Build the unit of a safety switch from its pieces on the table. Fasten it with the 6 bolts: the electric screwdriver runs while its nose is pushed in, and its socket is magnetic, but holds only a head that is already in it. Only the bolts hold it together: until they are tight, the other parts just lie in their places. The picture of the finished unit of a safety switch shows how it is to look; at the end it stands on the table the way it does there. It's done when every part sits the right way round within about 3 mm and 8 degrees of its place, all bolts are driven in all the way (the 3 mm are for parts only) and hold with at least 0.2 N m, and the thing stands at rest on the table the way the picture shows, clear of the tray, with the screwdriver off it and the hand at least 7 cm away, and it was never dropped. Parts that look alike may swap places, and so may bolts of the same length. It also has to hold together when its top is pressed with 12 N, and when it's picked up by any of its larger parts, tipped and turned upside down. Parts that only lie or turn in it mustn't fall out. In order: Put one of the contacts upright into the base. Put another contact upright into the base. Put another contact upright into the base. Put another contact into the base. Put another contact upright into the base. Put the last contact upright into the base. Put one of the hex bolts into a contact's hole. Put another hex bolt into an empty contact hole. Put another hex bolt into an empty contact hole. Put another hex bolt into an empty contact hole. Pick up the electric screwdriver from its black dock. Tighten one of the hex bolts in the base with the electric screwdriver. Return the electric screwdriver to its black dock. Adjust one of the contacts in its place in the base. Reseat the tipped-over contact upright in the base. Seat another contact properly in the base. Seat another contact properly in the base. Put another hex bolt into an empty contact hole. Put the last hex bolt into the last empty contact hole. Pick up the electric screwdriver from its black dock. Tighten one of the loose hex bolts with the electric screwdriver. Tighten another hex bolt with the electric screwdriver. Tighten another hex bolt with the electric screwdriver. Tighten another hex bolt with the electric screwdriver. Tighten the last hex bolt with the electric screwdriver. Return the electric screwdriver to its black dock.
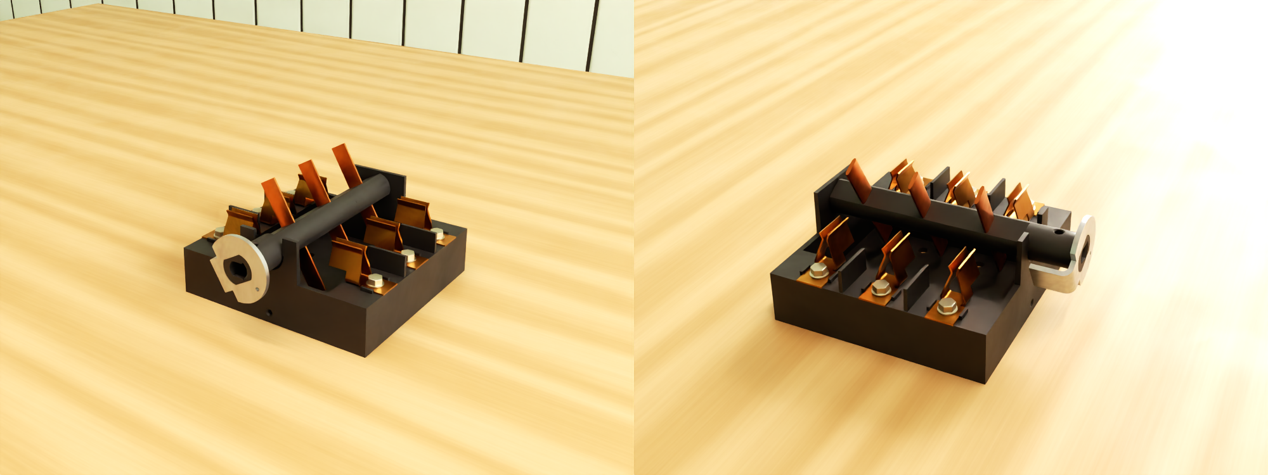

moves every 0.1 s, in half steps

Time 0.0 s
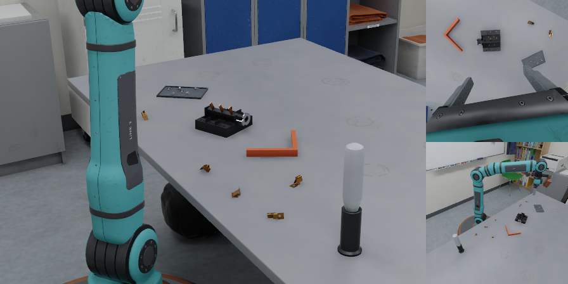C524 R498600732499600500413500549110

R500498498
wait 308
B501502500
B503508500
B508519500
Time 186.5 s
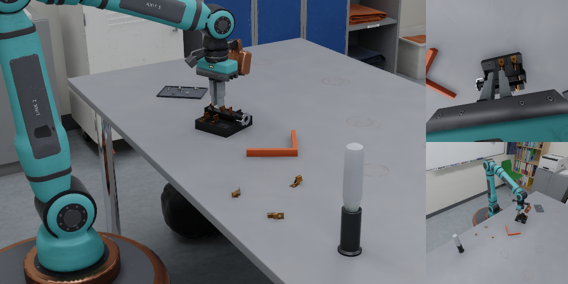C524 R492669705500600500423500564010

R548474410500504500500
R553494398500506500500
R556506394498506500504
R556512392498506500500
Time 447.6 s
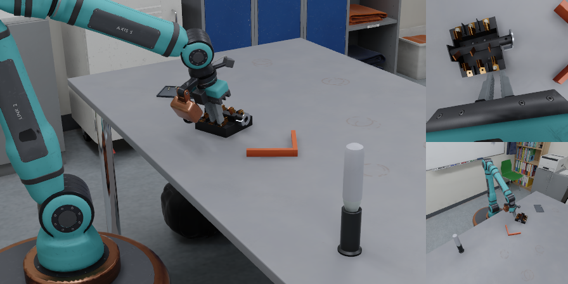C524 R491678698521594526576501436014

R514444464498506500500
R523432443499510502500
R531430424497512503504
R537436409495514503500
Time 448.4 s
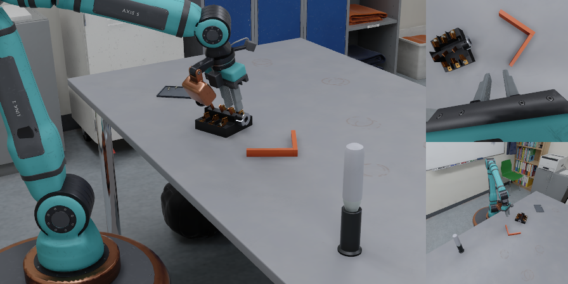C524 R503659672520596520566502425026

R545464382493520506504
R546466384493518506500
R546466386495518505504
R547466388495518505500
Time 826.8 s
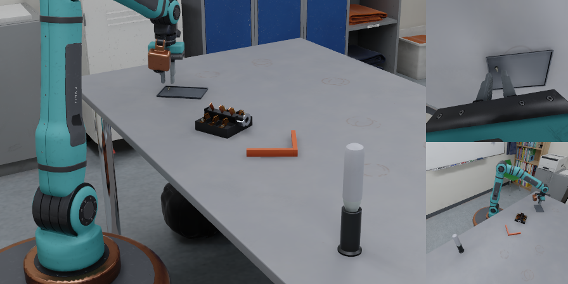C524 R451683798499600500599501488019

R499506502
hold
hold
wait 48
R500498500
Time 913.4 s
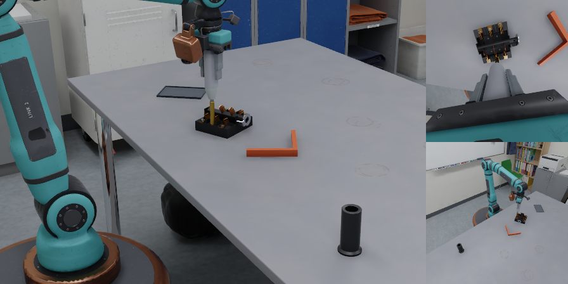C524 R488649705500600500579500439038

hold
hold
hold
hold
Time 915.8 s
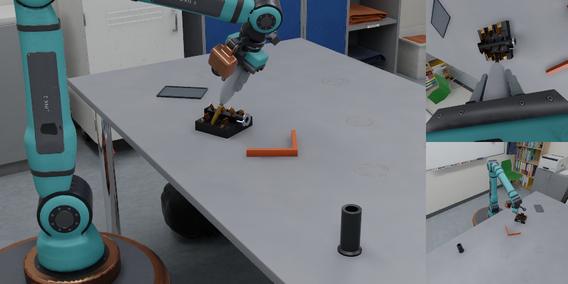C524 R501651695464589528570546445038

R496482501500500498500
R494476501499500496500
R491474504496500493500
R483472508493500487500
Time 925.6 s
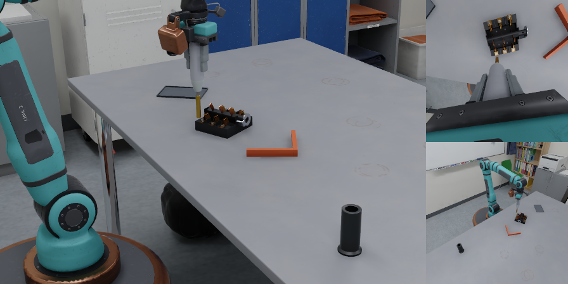C524 R479644707499600501579501439038

R504500509
R508502515
R506502517
R506502515
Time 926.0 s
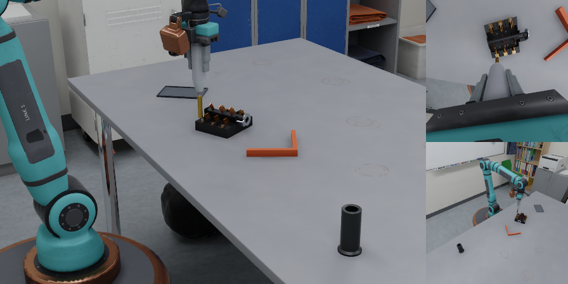C524 R480645709499600501579501439038

R504500509
R503500503
R502500500
R500502500
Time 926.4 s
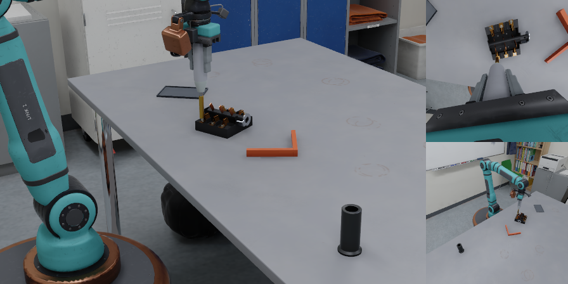C524 R481646710499600501579501439038

R498504500
R500502500
hold
R501500498
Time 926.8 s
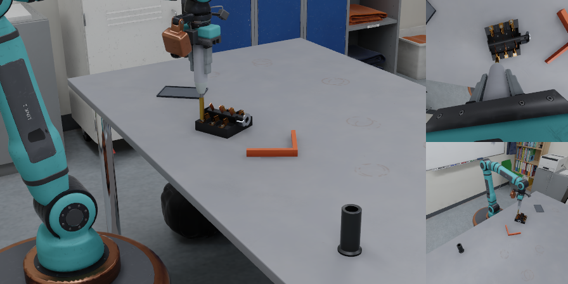C524 R481647711499600501579501439038

R501498498
R501500498
R501502498
R501504496
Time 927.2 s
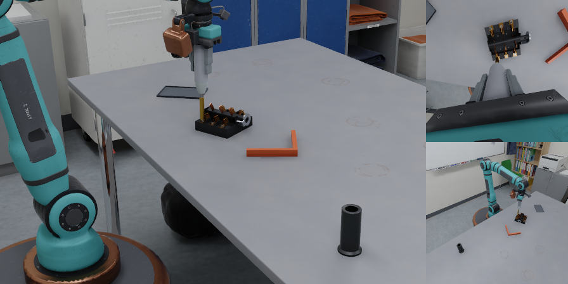C524 R481647710499600501579502439038

R501506496
hold
hold
R498502500
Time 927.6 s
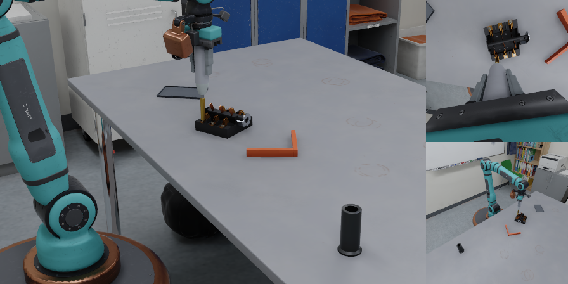C524 R482647710499600501579501439037

R498500500
R498498499
R498496499
hold
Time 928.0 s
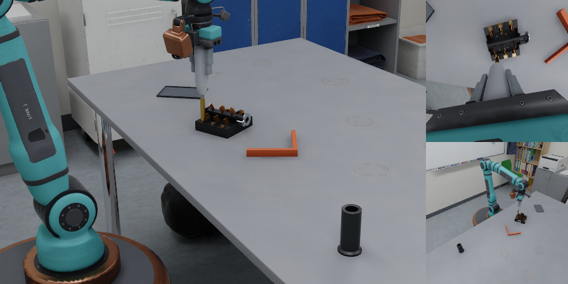C524 R481647710499600501579501439037

hold
hold
hold
hold
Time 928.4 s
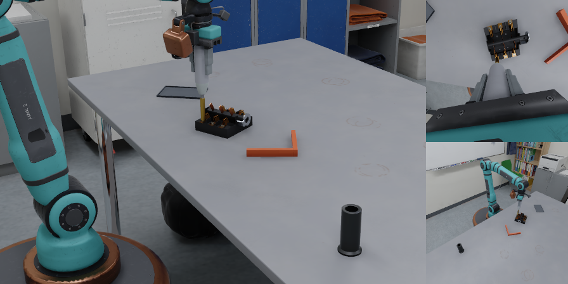C524 R481647710500600501579501439037

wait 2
R498502500
R498506500
R498508500
R498510499
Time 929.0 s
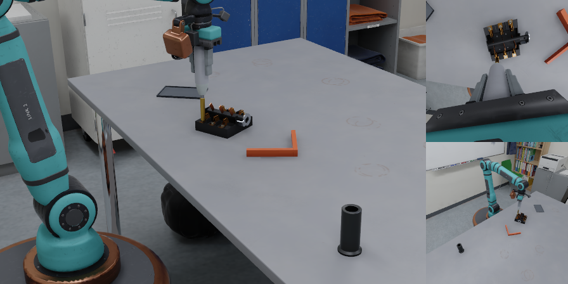C524 R481648710500600500579500439037

R500510498
R500510498
R500510498
R498512499
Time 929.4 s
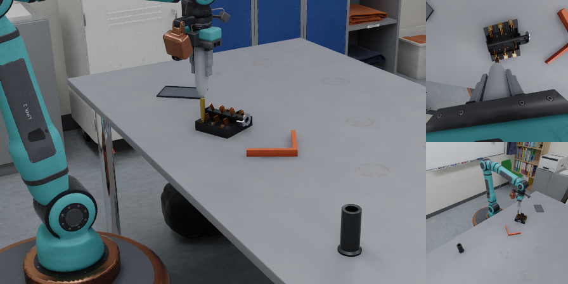C524 R481648710499600501579501439037

R498514499
R498516500
R500516500
R500518500
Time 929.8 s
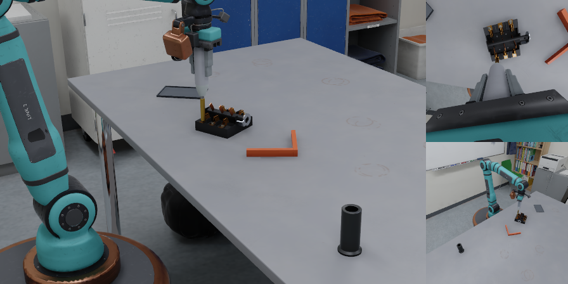C524 R481648710500600500579500439037

hold
hold
R500518498
hold
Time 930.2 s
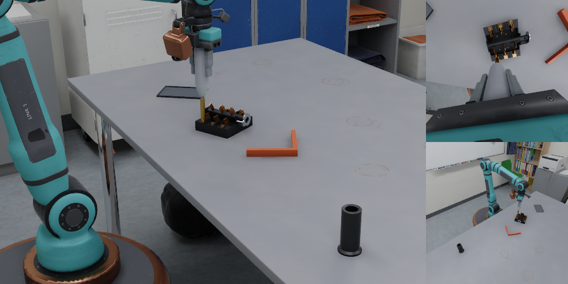C524 R481649710500600500579501439037

hold
hold
hold
hold
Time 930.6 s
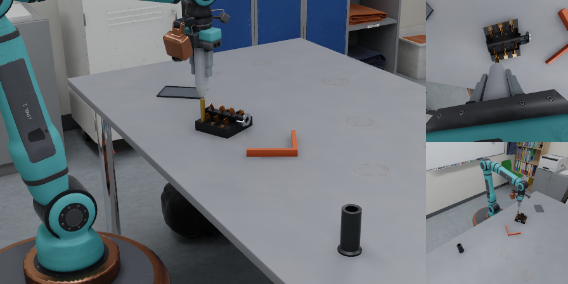C524 R481649710499600501579501439037

hold
hold
hold
hold
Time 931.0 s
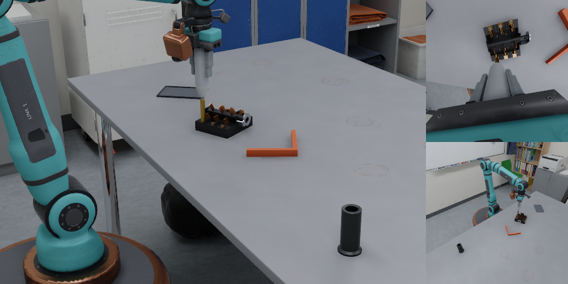C524 R481649710499600501579501439037

hold
hold
hold
hold
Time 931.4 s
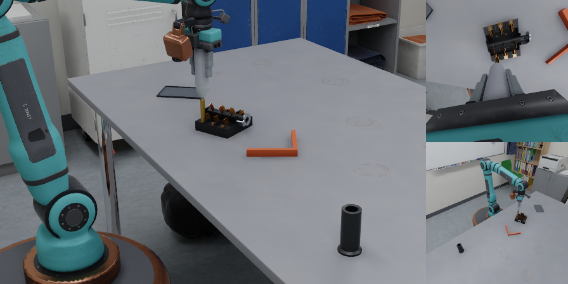C524 R481649710499600501579501439037

hold
hold
hold
hold
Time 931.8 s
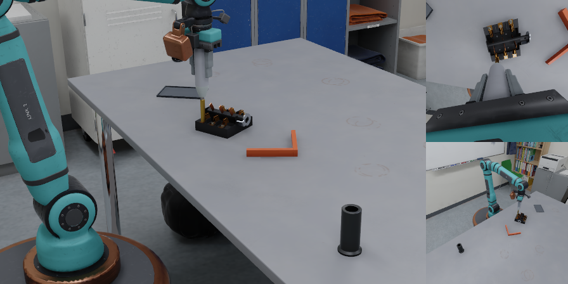C524 R481649710500600501579501439037

hold
hold
hold
hold
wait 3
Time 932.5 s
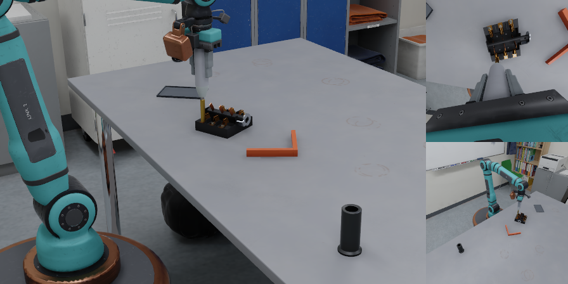C524 R481649710500600501579501439037

hold
hold
hold
R501512498502500501500
R505510495505500505500
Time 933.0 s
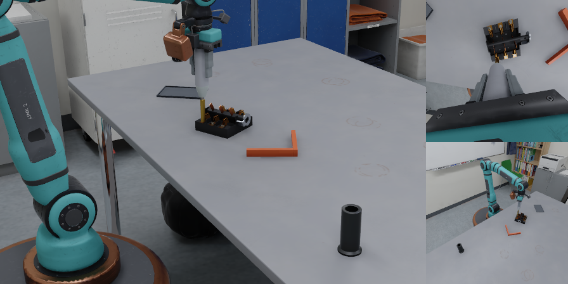C524 R481649710499600501579501439037

R512508491509500510500
R517508486512500516500
R522508482515502519500
R522510480517502520500
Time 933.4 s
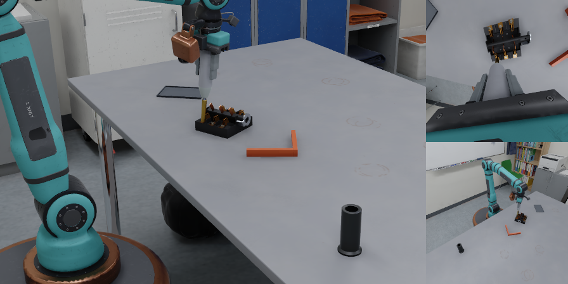C524 R485649708489599508578514439037

R524512480517502520500
R522512480517500520500
R524514480517500520500
R523516478517500520500
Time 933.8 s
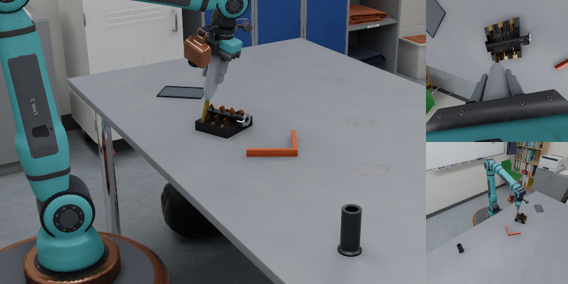C524 R489650704476595518576530442037

R525516477517502520500
R523514478517502519500
R522510482512500514500
R515502486508500508500
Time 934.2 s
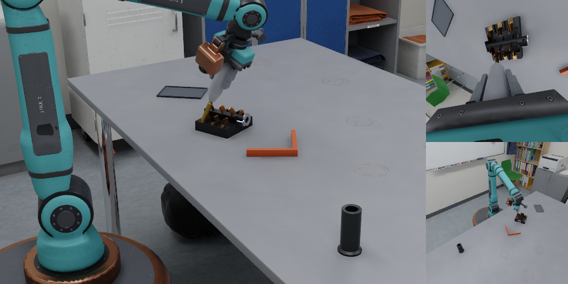C524 R493652701465590527571544445037

R508496492
R503492495501500498500
R500488498
R498484500499500496500
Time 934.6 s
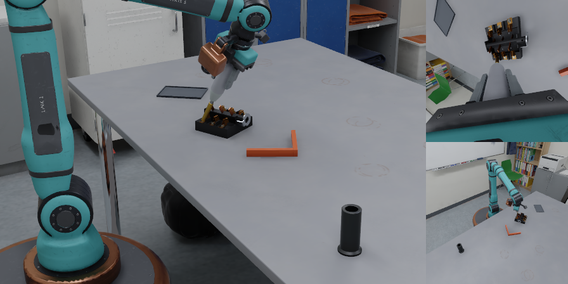C524 R494651700463589528570546446037

R495478503497502495500
R490474509496502493500
R482468513493500487500
R474460519487496479500
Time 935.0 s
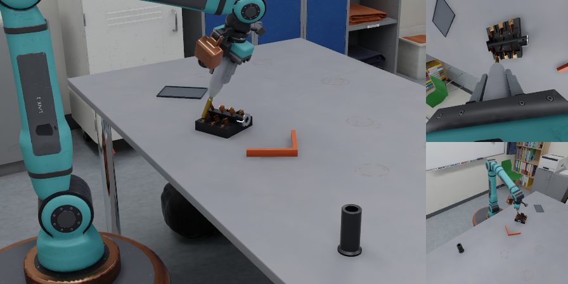C524 R493648702468591525572540444037

R463454526483486473500
R454452532483474471500
R451458535486458475500
R453466534491444482500
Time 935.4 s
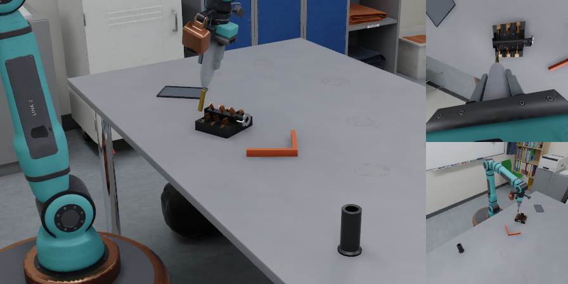C524 R485641707481597511586522455037

R454474532495432489500
R454478530499426494500
R453482528499424496500
R452484530501424496500
